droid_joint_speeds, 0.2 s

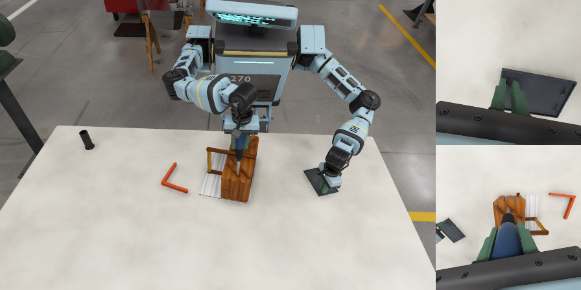R joints 117 12 -76 70 89 -106 58, 563 -57 1089, 0 0 -100, 0 -100 0, 34. L joints 80 48 -74 86 70 -80 -37, 519 324 787, 0 0 -100, -96 -27 0, 11. Torso joints 445. Base. Camera 1283 -98 1823, -70 -4 -71, -5 100 0

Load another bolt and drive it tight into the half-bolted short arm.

[0.09, 0.02, -0.14, 0.00, 0.12, 0.08, 0.00, 0.99, -0.03, -0.02, -0.01, -0.03, -0.03, 0.04, 0.00, 0.90, -0.003, 0.000, 0.000, 0.00]
